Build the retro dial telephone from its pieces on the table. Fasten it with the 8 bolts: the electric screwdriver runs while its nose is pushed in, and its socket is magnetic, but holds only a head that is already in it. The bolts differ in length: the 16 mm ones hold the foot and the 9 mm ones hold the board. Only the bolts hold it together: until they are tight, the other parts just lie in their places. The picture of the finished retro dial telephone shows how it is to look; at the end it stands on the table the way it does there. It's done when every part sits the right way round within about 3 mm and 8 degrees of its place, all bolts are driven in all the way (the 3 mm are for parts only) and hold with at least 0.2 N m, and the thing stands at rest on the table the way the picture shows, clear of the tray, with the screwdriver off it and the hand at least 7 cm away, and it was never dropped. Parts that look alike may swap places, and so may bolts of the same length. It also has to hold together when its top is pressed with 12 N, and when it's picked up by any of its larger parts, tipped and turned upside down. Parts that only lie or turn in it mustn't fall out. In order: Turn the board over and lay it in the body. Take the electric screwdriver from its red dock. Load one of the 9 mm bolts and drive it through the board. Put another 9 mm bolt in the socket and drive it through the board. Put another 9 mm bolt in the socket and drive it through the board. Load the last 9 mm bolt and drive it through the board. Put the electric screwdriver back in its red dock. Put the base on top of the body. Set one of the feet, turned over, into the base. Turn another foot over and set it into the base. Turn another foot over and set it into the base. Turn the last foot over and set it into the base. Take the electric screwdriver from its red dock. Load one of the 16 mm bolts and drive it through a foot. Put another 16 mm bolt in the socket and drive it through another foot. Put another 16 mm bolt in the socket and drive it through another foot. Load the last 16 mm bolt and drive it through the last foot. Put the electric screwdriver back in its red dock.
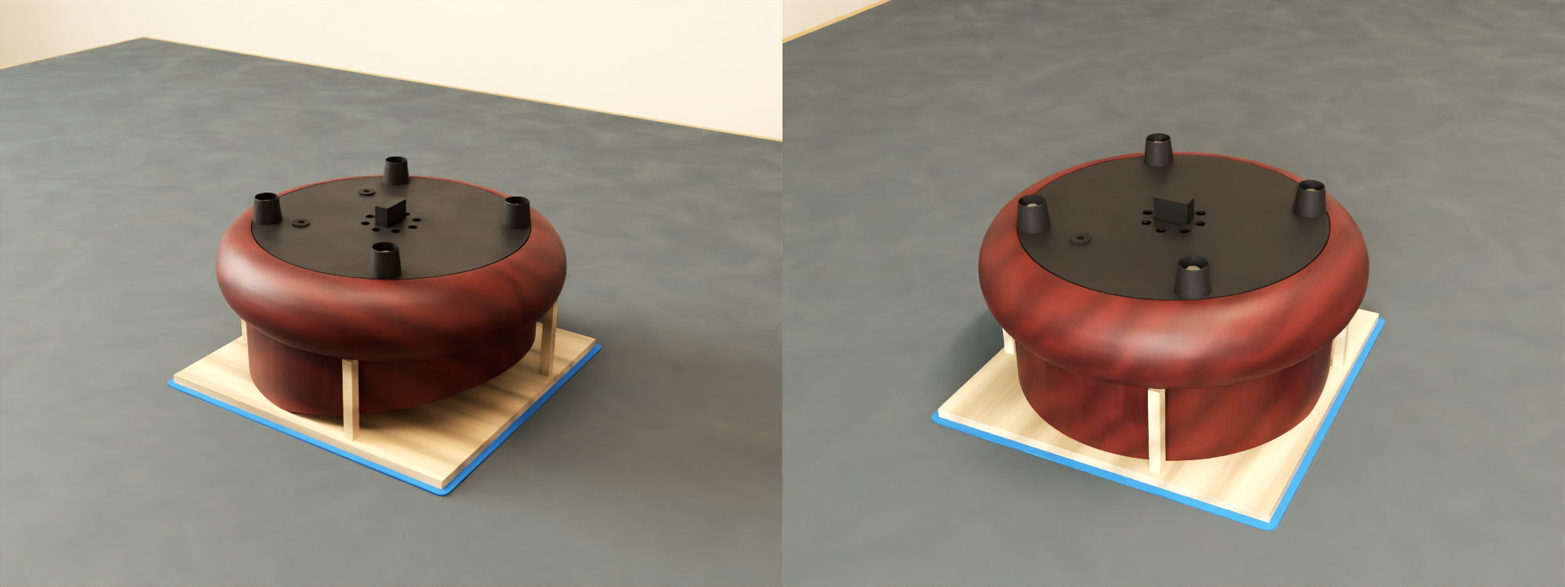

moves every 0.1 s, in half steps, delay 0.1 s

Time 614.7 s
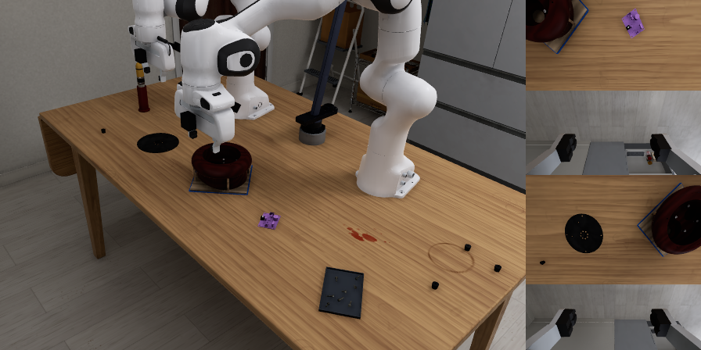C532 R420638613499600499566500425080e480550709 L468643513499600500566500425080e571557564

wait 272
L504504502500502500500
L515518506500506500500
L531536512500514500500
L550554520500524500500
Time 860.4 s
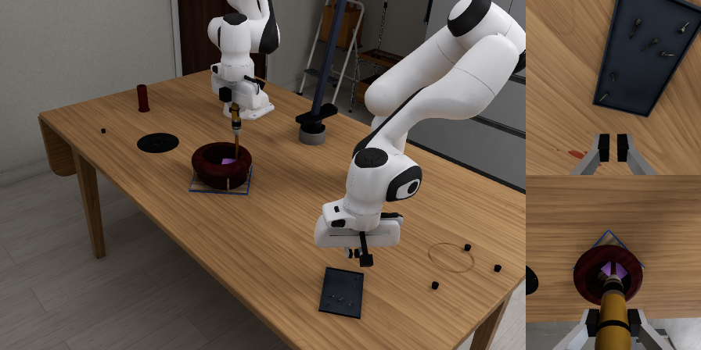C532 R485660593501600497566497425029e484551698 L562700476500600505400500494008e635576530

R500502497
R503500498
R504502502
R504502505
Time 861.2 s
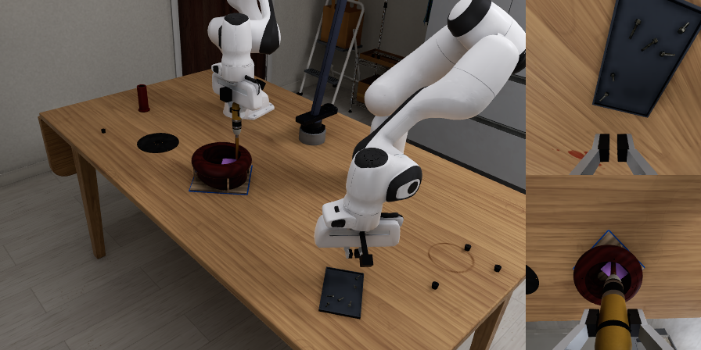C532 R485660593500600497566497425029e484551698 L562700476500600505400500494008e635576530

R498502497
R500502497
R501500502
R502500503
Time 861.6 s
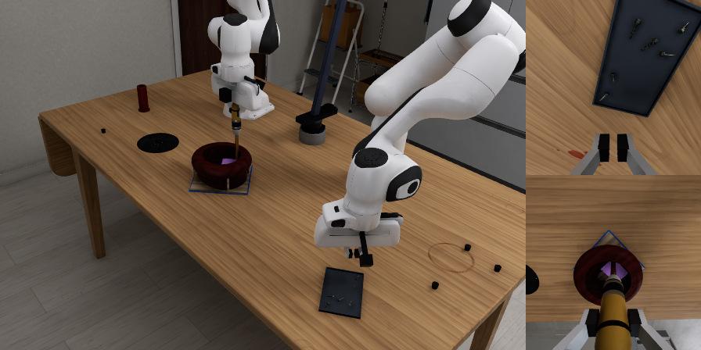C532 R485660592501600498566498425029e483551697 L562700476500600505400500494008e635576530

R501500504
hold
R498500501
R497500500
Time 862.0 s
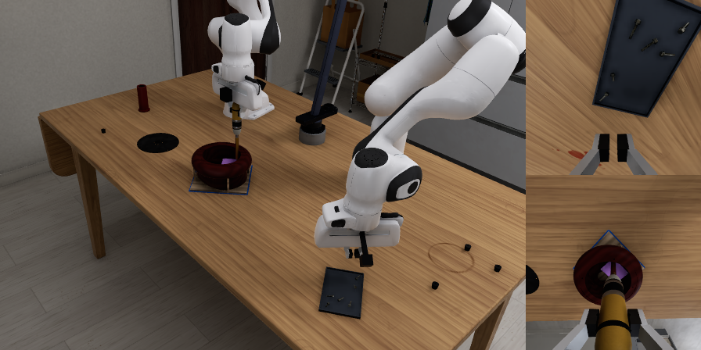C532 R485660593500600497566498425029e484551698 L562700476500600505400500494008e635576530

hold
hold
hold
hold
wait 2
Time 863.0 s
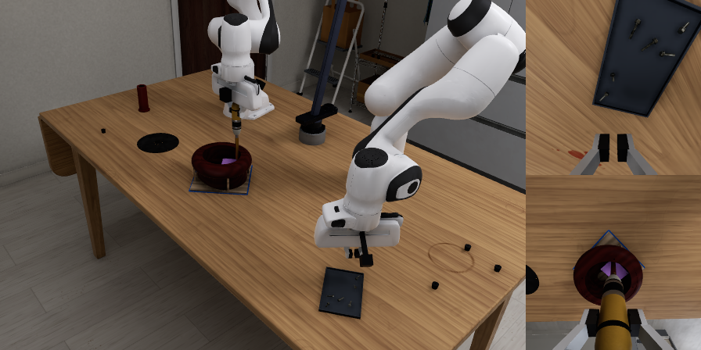C532 R485660593501600498566498425029e484551697 L562700476500600505400500494008e635576530

hold
hold
hold
hold
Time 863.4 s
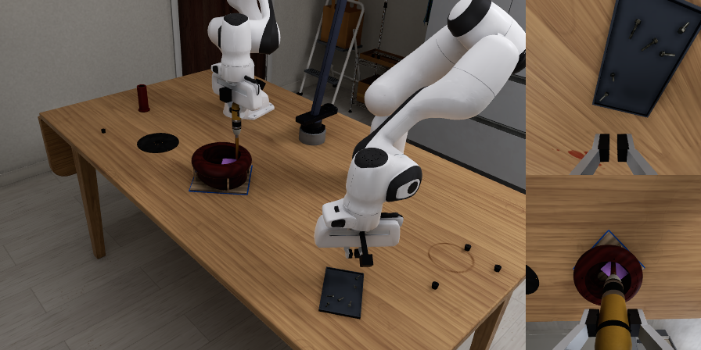C532 R485660593501600498566498425029e484551697 L562700476500600505400500494008e635576530

hold
hold
hold
hold
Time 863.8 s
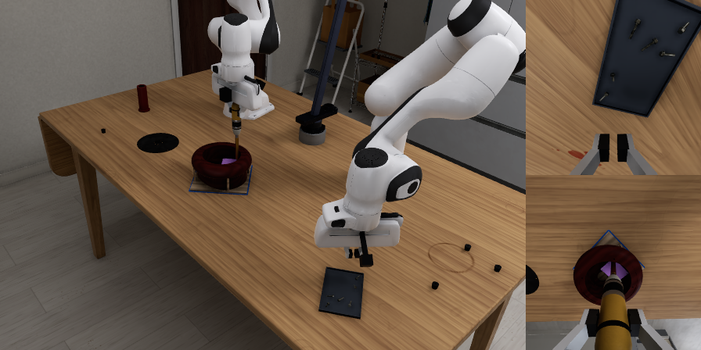C532 R485660593501600498566498425029e484551697 L562700476500600505400500494008e635576530

hold
hold
hold
hold
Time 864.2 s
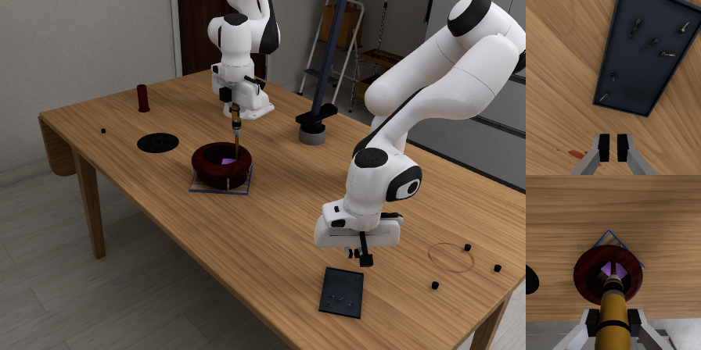C532 R485660593500600498566498425029e484551697 L562700476500600505400500494008e635576530

hold
hold
hold
hold
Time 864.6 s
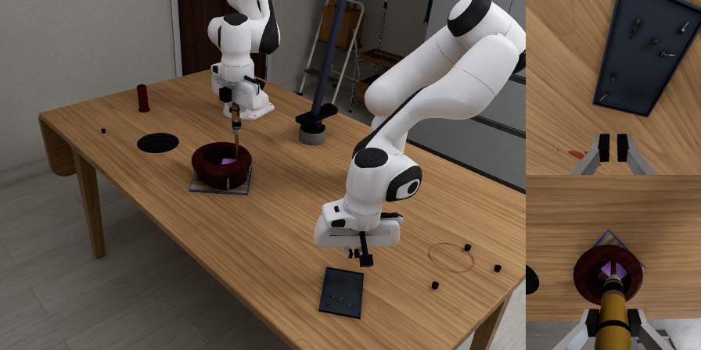C532 R485660593501600498566498425029e484551697 L562700476500600505400500494008e635576530

hold
hold
hold
hold
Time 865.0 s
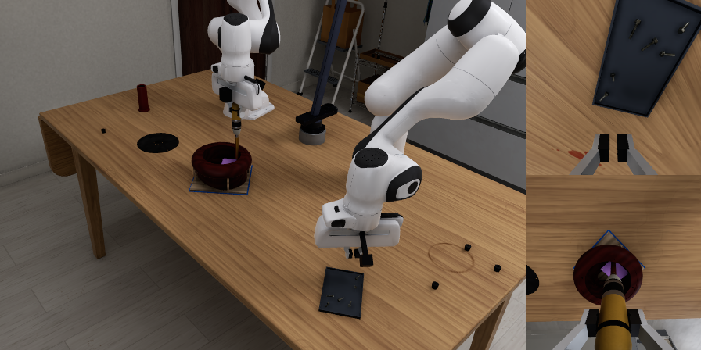C532 R485660593501600498566498425029e484551697 L562700476500600505400500494008e635576530

hold
hold
hold
hold
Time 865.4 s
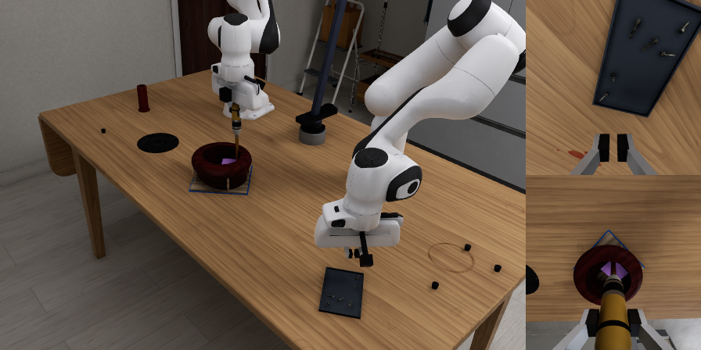C532 R485660593501600498566498425029e484551697 L562700476500600505400500494008e635576530

hold
hold
hold
hold
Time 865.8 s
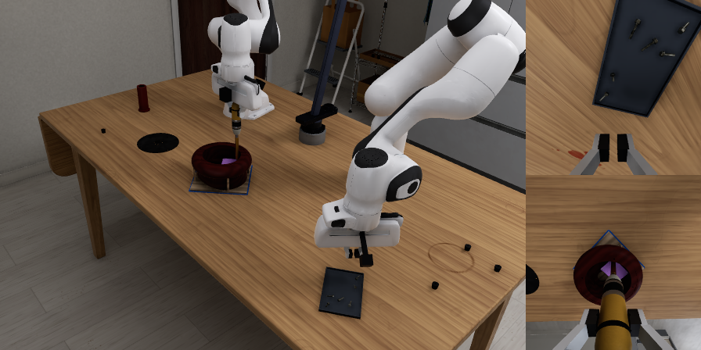C532 R485660593501600498566498425029e484551697 L562700476500600505400500494008e635576530

hold
hold
hold
hold
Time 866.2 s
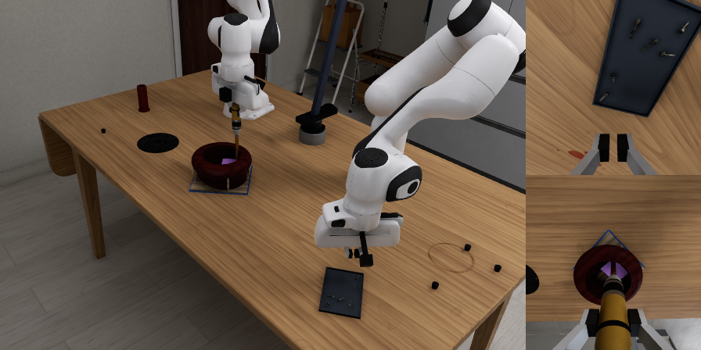C532 R485660593501600498566498425029e484551697 L562700476500600505400500494008e635576530

hold
hold
hold
R498506501
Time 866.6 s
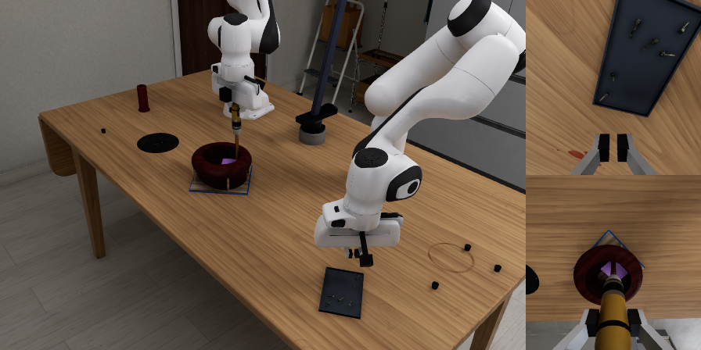C532 R485660593501600498566498425029e484551697 L562700476500600505400500494008e635576530

R500508500
hold
R500508503
R500508503
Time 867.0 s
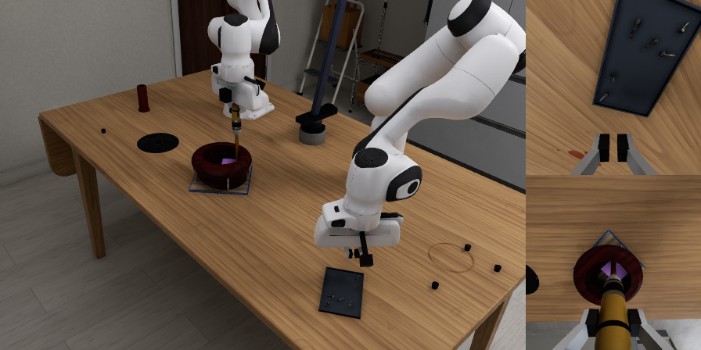C532 R485660593500600498566498425029e483551697 L562700476500600505400500494008e635576530

hold
hold
hold
hold
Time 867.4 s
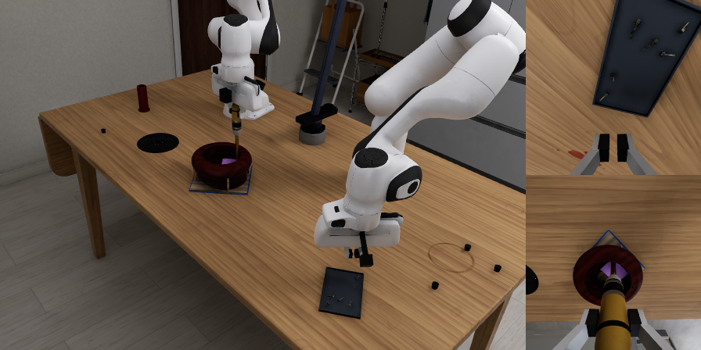C532 R485661593501600498566498425029e483551697 L562700476500600505400500494008e635576530

hold
hold
R498506501
R498508501 L501506494
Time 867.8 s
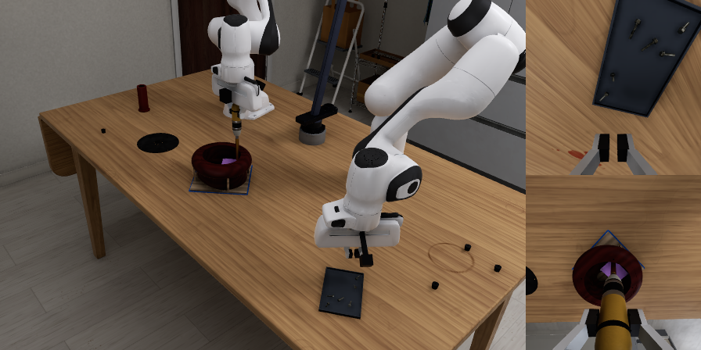C532 R485661593501600497566497425029e483551697 L562700476500600505400500494008e635576530

R500508503 L501518482
R500508503 L502530469
R500508503 L503538460
R498510501 L503538460
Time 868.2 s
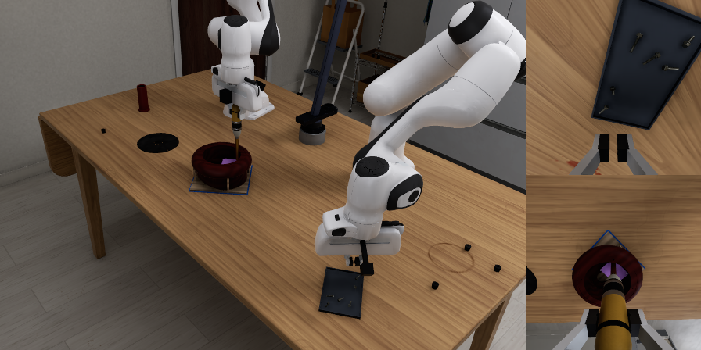C532 R485661593501600497566498425029e483552697 L562704472500600505400500494008e635580526

L501532472
L501524484
L501520494
R498508504 L502516499
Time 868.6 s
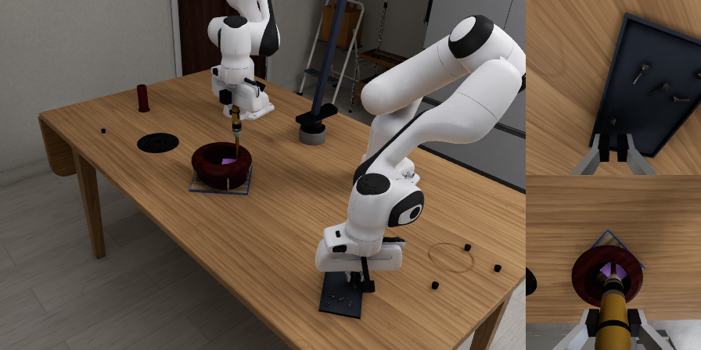C532 R485662592501600498566498425029e483552696 L563711466500600505400500494008e634586520

L500512500
R498508504 L500508500
R500510503
hold
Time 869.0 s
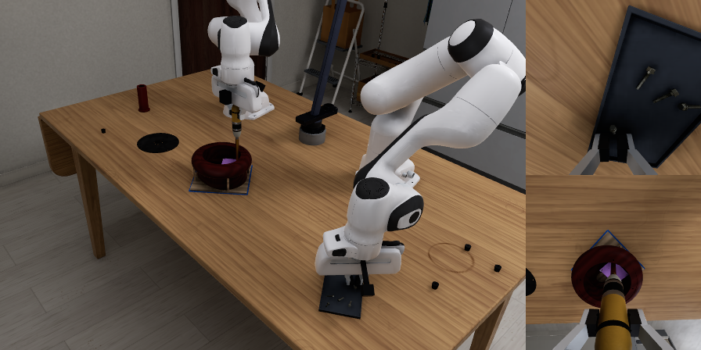C532 R485662593501600497566497425029e483552696 L563713467500600505400500494008e634588519

hold
hold
hold
hold
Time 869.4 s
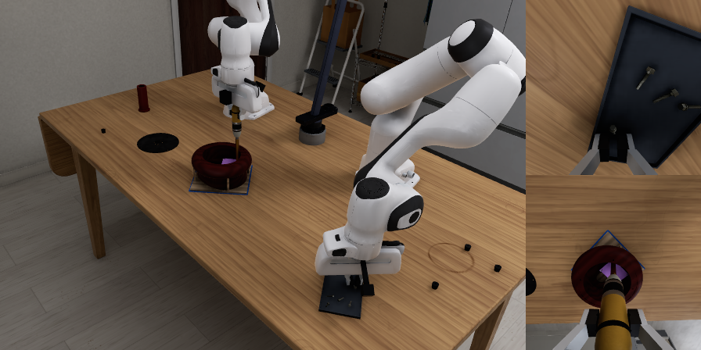C532 R485662592501600497566497425029e483552696 L563713467500600505400500494008e634587519

hold
L499502498
hold
L500502500
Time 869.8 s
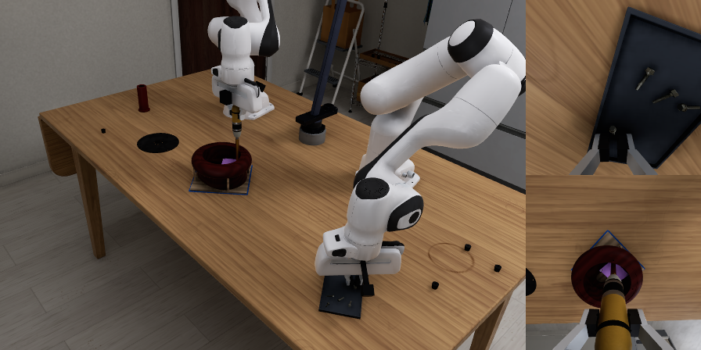C532 R485662592501600497566497425029e483552696 L563713466500600505400500494008e634588519

L502502499
hold
hold
hold
